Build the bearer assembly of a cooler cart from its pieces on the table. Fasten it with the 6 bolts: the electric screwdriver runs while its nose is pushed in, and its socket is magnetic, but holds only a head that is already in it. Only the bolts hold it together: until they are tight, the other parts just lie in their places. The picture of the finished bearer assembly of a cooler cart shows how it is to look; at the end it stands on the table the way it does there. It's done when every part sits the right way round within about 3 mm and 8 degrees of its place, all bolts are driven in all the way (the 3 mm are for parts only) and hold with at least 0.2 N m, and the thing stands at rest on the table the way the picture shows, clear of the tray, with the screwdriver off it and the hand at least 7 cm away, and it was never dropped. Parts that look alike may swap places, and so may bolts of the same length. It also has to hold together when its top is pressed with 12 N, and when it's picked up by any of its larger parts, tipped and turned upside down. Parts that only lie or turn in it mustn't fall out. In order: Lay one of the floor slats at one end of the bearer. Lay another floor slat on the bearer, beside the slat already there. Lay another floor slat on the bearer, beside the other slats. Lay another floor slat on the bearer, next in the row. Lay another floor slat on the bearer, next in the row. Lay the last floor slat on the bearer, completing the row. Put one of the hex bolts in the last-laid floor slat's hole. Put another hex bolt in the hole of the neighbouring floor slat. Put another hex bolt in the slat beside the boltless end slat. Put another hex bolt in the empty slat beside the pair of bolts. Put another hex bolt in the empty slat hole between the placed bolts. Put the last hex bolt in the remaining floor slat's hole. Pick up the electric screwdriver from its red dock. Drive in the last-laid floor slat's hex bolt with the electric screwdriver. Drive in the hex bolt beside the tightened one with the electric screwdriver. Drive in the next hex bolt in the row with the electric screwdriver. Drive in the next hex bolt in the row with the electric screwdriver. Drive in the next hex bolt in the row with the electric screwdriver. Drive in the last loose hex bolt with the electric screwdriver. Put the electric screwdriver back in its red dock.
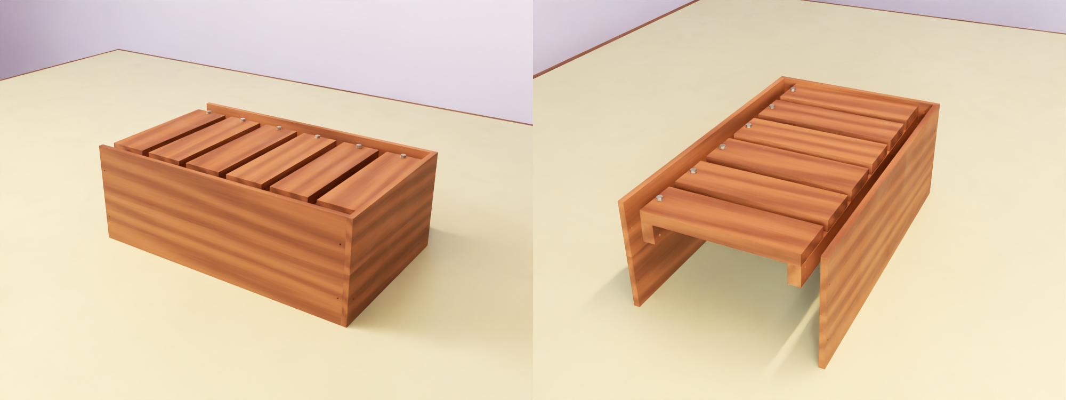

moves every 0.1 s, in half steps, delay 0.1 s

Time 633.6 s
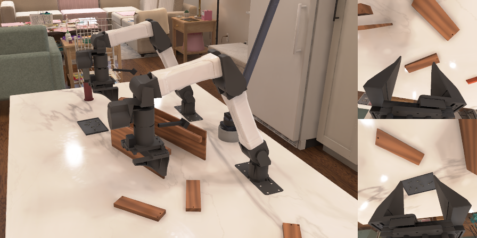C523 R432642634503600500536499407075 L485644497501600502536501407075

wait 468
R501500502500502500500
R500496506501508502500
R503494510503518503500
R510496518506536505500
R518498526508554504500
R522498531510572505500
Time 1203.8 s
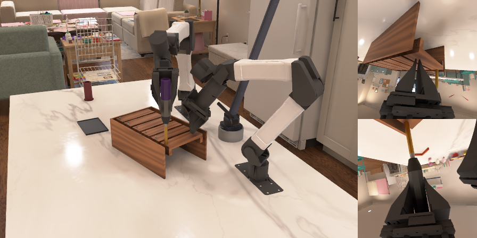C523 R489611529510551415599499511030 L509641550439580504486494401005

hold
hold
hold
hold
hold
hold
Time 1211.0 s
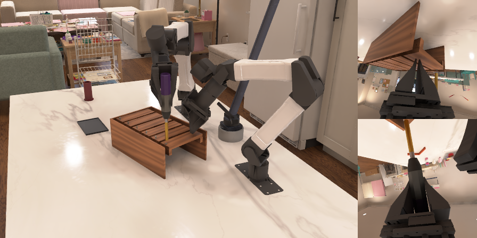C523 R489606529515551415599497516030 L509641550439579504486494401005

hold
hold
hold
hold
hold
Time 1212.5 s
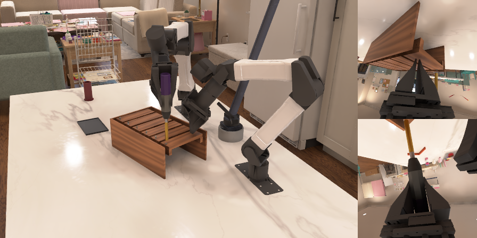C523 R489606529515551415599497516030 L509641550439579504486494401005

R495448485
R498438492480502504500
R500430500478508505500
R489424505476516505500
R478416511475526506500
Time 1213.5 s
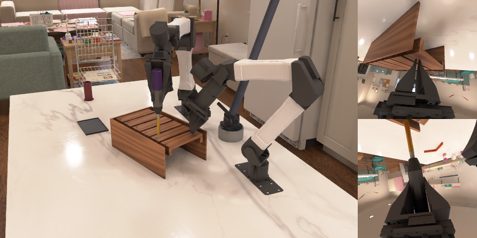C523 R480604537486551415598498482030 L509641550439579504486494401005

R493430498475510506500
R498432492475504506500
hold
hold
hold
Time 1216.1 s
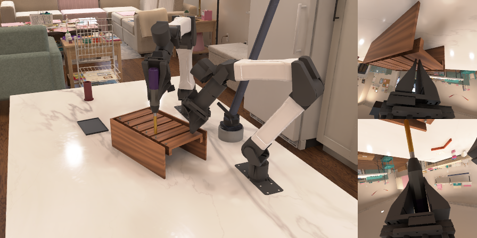C523 R478605539480551416597498476030 L509641550439579504486494401005

hold
hold
hold
hold
hold
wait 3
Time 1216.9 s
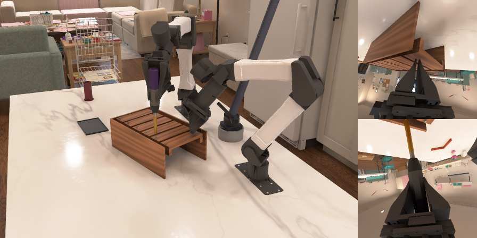C523 R478605539480551416597498476030 L509641550439579504486494401005

hold
hold
hold
hold
hold
hold
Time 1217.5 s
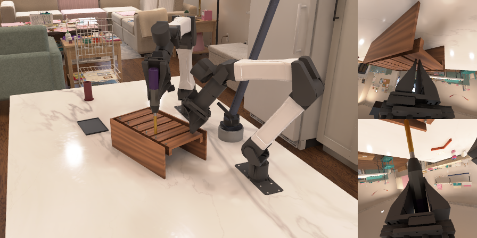C523 R478605539480551416597498476030 L509641550439579504486494401005

hold
hold
hold
hold
R500422487
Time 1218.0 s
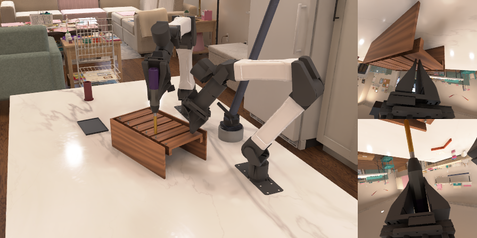C523 R478605539480551416597498476030 L509641550439579504486494401005

R498428488
R498432488
R498434488475500506500
R498438488476500505500
R501446489478500505500
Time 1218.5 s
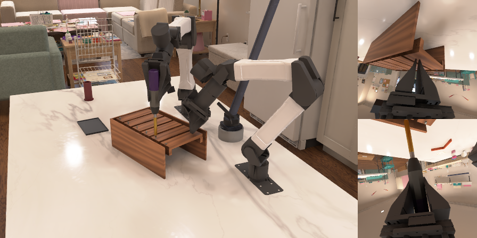C523 R478606539480551416597498476030 L509641550439579504486494401005

R500458494482500503500
R501466496487500504500
R503474497489500504500
hold
hold
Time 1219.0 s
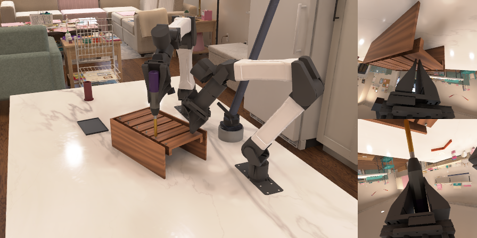C523 R478608539480551416597498476030 L509641550439579504486494401005

R501468502
hold
hold
hold
hold
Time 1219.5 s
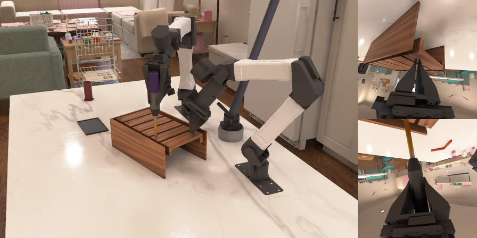C523 R478608539480551416597498476030 L509641550439579504486494401005

hold
hold
hold
hold
hold
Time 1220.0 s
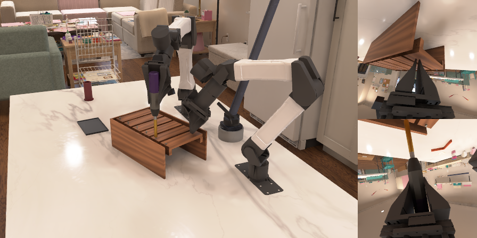C523 R478608539480551416597498476030 L509641550439579504486494401005

hold
hold
hold
hold
hold
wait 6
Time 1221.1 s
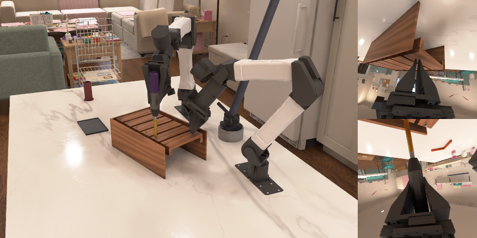C523 R478608539480551416597498476030 L509641550439579504486494401005

hold
hold
hold
hold
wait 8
R503488501498500501500
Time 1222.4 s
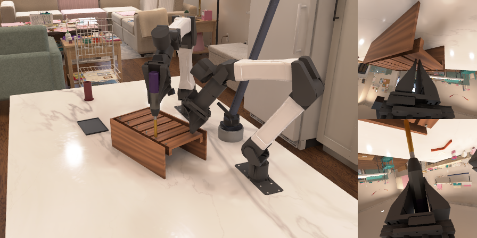C523 R479609539480551416597498476030 L509641550439579504486494401005

R505534511513502496500
R508578525529502493500
R512608538539502490500
R516624545545502488500
R517626547546502488500
R515622548
hold
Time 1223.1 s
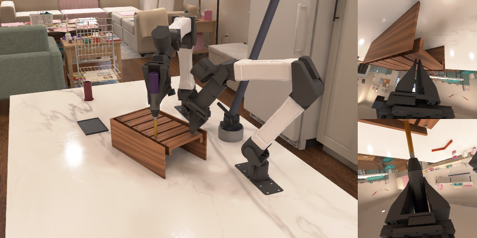C523 R479610539480552417597498475030 L509641550439579504486494401005

hold
R515620548545502488500
hold
hold
hold
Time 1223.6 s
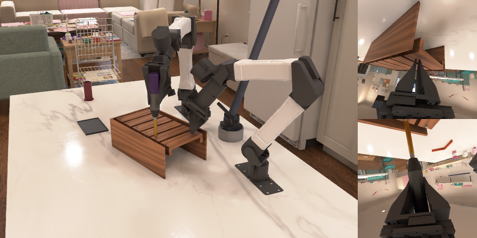C523 R479610539480552417597498475030 L509641550439579504486494401005

R515618550
hold
hold
R515618550
hold
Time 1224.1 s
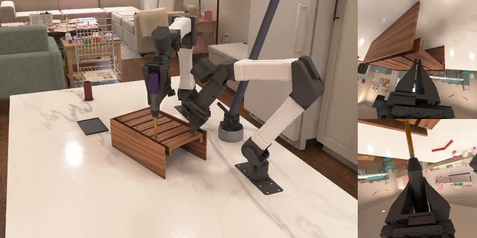C523 R479610539480552417597498475030 L509641550439579504486494401005

R515618550
R515618550
hold
hold
R515618550
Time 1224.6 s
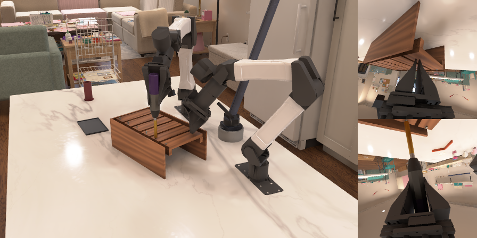C523 R479610539480552417597498475030 L509641550439579504486494401005

hold
hold
hold
hold
R515618550
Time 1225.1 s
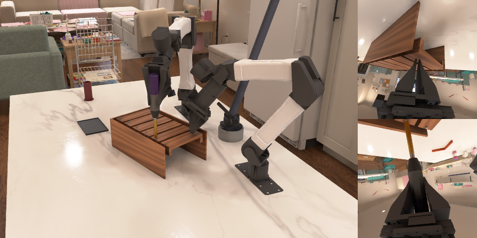C523 R479610539480552417597498475030 L509641550439579504486494401005

hold
hold
hold
hold
R515618550
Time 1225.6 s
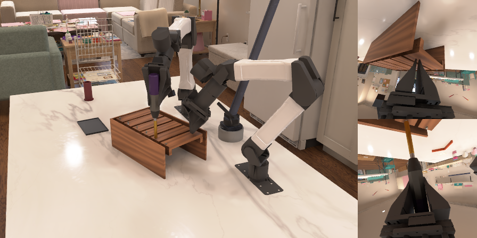C523 R479611539480552417597498475030 L509641550439579504486494401005

hold
hold
hold
R515618550
hold
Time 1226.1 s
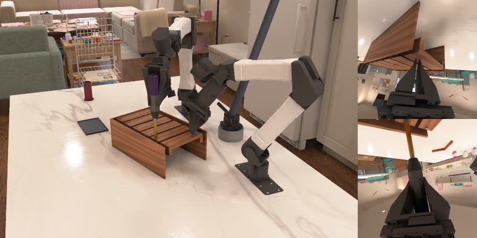C523 R479611539480552417597498475030 L509641550439579504486494401005

hold
hold
hold
R515618550
hold
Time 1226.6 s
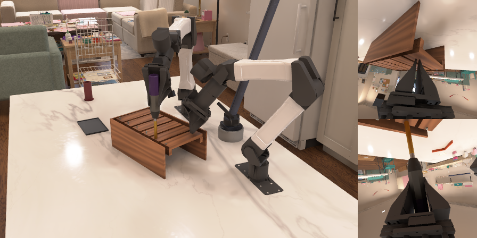C523 R479611539480552417597498475030 L509641550439579504486494401005

hold
hold
R516618552
hold
hold
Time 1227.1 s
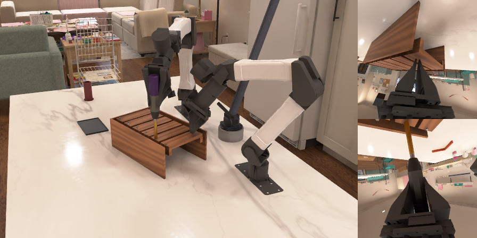C523 R479612539480552417597498475030 L509641550439579504486494401005

hold
hold
R516618552
hold
hold
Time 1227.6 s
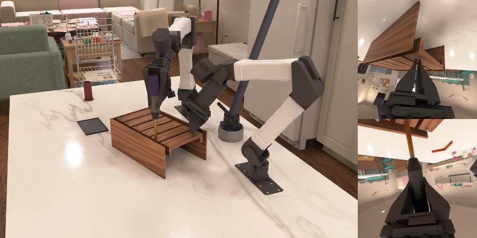C523 R479612539480552417597499476030 L509641550439579504486494401005

hold
hold
hold
hold
hold
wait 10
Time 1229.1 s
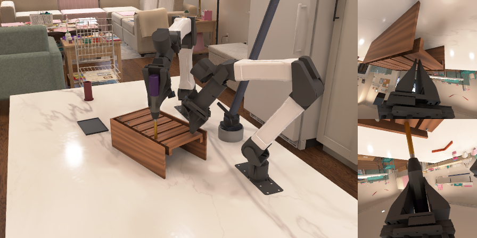C523 R479612539480552417597499476030 L509641550439579504486494401005

hold
hold
hold
hold
hold
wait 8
